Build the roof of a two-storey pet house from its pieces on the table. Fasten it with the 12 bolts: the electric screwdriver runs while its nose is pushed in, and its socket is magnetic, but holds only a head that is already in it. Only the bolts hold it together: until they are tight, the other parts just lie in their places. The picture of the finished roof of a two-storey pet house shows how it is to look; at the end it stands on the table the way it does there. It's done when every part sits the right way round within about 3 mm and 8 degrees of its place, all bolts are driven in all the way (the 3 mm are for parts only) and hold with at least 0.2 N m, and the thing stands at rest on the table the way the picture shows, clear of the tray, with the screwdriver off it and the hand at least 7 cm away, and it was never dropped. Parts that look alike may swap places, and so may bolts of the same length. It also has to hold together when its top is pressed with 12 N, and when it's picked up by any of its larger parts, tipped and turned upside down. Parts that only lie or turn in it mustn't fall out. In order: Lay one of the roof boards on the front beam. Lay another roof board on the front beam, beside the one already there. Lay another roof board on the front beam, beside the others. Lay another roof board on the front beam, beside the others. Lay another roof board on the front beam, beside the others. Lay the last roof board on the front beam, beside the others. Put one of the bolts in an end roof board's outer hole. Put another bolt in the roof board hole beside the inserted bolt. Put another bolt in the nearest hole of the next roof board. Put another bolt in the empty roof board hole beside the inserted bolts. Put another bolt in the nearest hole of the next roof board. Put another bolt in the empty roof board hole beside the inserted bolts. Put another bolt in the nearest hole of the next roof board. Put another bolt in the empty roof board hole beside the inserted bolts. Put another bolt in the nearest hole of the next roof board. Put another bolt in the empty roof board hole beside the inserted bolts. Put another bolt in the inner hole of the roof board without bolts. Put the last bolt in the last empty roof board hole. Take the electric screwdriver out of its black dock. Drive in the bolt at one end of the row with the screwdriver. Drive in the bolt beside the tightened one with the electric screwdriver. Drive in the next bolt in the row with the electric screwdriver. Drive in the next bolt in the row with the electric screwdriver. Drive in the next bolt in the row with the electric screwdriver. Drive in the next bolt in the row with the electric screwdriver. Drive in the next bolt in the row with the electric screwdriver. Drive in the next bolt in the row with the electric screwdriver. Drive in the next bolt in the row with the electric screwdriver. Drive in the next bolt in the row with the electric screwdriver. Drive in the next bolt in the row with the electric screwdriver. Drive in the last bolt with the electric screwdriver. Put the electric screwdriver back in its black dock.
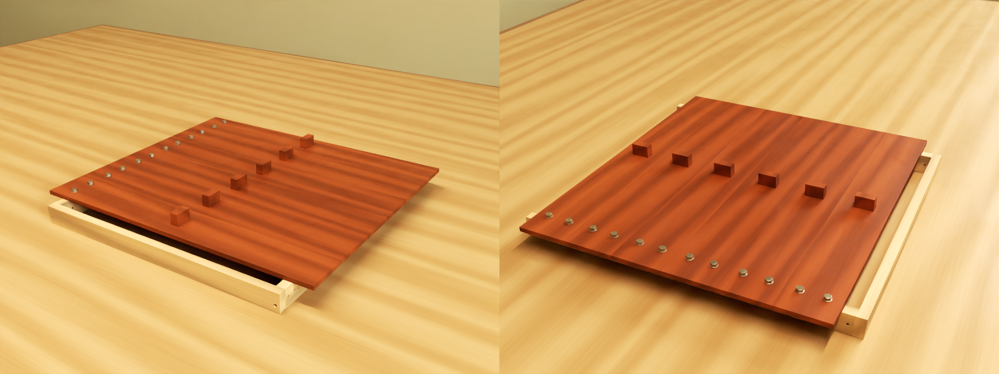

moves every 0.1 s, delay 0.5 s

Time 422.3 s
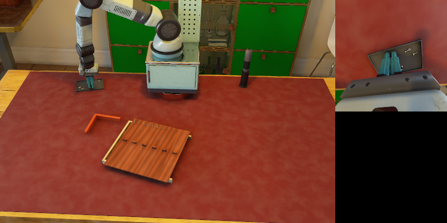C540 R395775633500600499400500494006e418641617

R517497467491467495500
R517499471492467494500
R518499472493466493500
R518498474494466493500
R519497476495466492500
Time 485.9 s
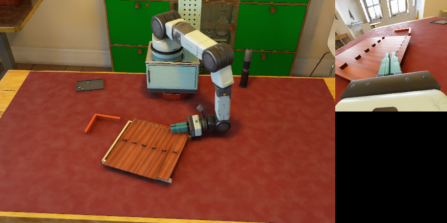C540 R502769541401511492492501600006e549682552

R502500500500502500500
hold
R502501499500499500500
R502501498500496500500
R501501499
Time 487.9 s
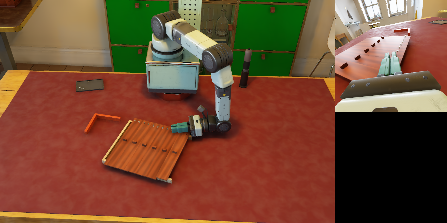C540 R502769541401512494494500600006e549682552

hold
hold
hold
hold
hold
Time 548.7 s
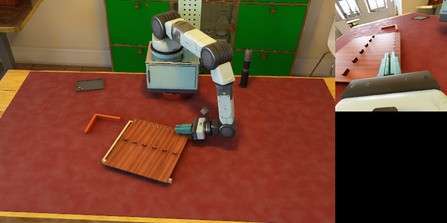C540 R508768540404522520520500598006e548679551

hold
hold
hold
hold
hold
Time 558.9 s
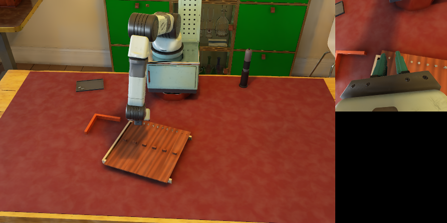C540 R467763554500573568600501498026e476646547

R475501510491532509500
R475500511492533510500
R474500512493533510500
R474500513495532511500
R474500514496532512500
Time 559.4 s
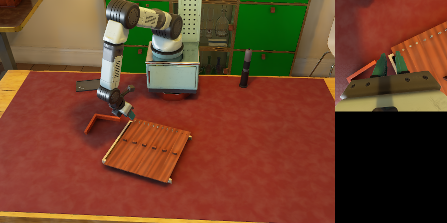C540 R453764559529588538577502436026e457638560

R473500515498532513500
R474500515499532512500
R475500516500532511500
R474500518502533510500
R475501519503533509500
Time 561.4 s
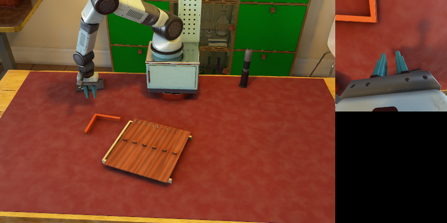C540 R403764596501600500400501499026e436633584

R476505540501530500500
R477508539500524500500
R481511533500516501500
R487513523500508501500
R492513513500503500500
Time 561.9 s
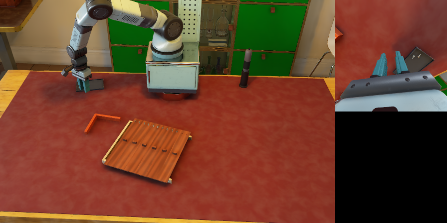C540 R392765611501600499420501559026e430639586

R496511505500501500500
hold
hold
hold
hold
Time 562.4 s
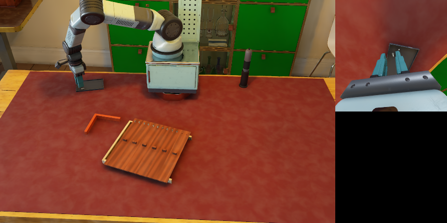C540 R381770629500600499448501585026e420649593

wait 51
R500501500500500500484
R501501501
R503502502
R506504503500499500500
R508506503
R509507504
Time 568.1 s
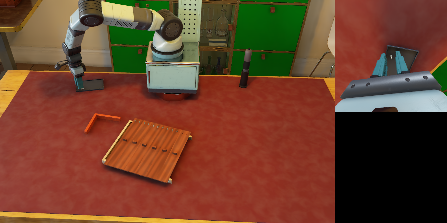C540 R380773630500600499448501586026e419651595

R509507505500499501500
R506507503
R503506501500500500500
R500505500
hold
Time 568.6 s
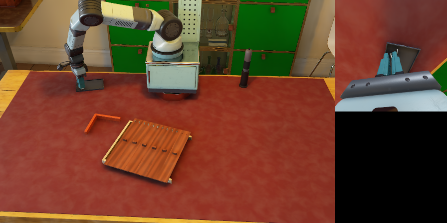C540 R383775631501600499448501585010e418652596

R500501500
R500501500500500500490
hold
hold
hold
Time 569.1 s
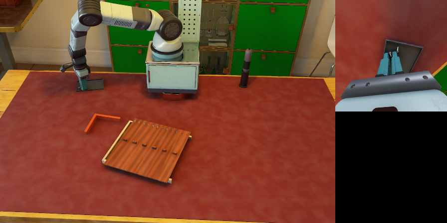C540 R385778632500600499447501585010e417652598

R501500500
R503499501
R506498504
R509498507
R511499508
R511500507
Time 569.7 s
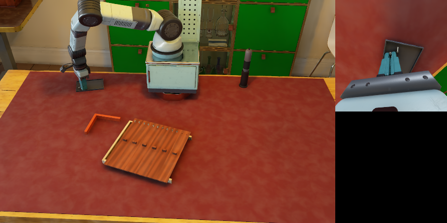C540 R385778632500600499447501585006e417653598

R508501505
R505501504
R502501501500500500515
R500501500500500500505
R500501500
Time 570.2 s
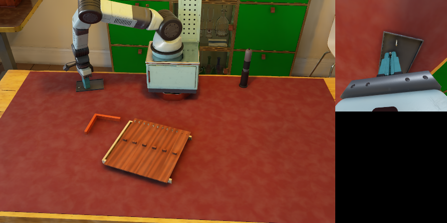C540 R389777635500600499447501585006e417651600

hold
hold
hold
hold
R498500498
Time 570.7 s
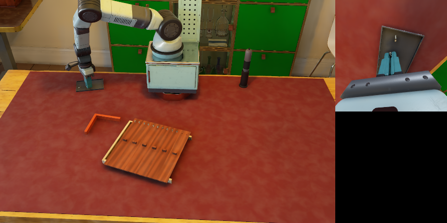C540 R391778636500600499447501585014e417650602

R496500497
R495500496
R494500497
R494500497
R495500497
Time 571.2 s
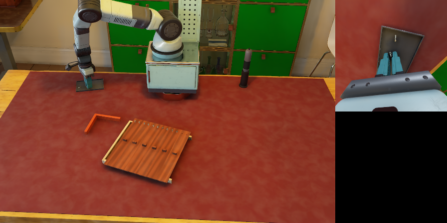C540 R391778636500600499447501585011e417650602

R494499496
R495500497
R497501498
hold
R500501499
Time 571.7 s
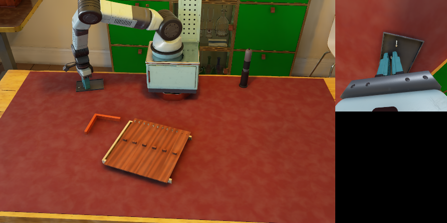C540 R388778634500600499447501585011e417651600

R500501500500500500489
hold
hold
R500501499
hold
hold
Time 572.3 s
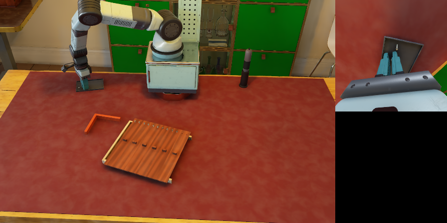C540 R386778634500600499447501585011e417652599

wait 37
R500495498
R501487496
R504482486500497500500
R508482471500492500500
R511484457500484500500
R514489450500476500500
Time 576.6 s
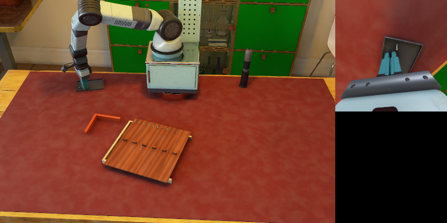C540 R386778633500600499447501585006e417652599

R516493452500470500500
R516495458500467500500
R516497464500465500500
R516498468500465499500
R515499469500465499500
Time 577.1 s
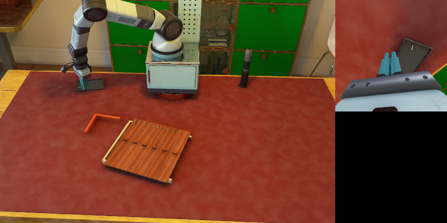C540 R389770622500600499437501578006e424644591

R515499470500465500500
R516499470499464500500
R516499471499466500500
R516499470500466500500
R517499470500465500500
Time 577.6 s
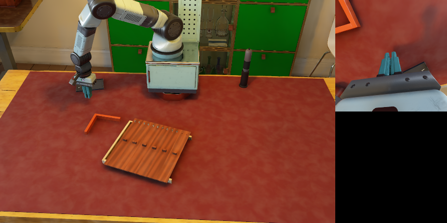C540 R398768600501600500404501528006e433637583

R519499472500466500500
R520499473500466499500
R522498473499465498500
R523497473498465497500
R523498475497466496500
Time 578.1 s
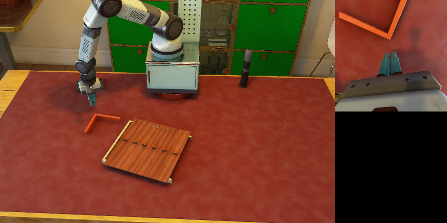C540 R406767584500600500407500464006e439634579

R524499476497466493500
R526498478497467491500
R527499480498467489500
R527499482500468488500
R529499483501467487500
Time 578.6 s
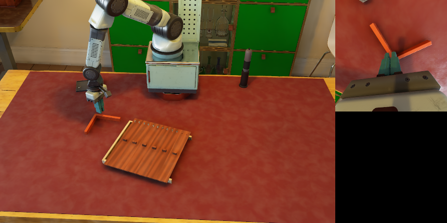C540 R419766568503600499453501412006e445631575

R529499484502467488500
R528499485504468489500
R529499486506467489500
R528498488507467489500
R527498490508468490500
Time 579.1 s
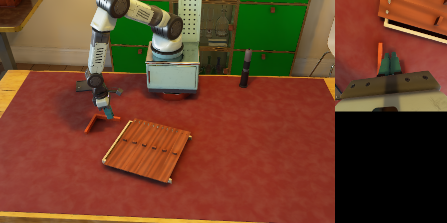C540 R433765557521598504514501401006e447632572

R527497490509468492500
R527497492510467493500
R526498493511467494500
R526498494512468496500
R527497493512468497500
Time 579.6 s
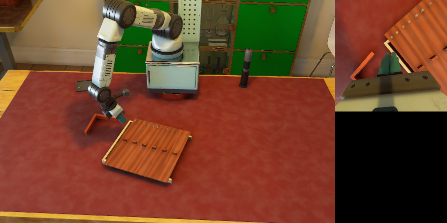C540 R449765550531590530568501427006e453638562

R525496493512468498500
R525497494513468500500
R525497495513467502500
R524497495512467503500
R523497495511467504500
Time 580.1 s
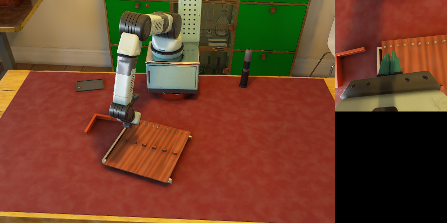C540 R463763546512578561598501479006e469647550

R523497494511467506500
R525497493511467508500
R526497493510468509500
R530497493509468510500
R534497492509468512500
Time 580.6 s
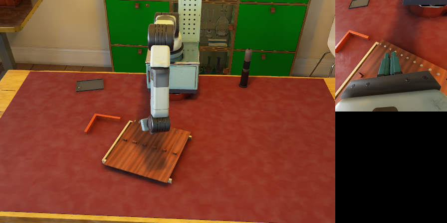C540 R476761543469562572592501539006e493654542

R539499492508471513500
R545502492506475513500
R543506494503482510500
R537510498502488507500
R523512500
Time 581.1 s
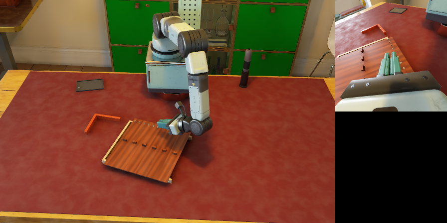C540 R491760540423541549554501584006e523661543

R511513500500498501500
R504509500
R501504500
R500501500
hold
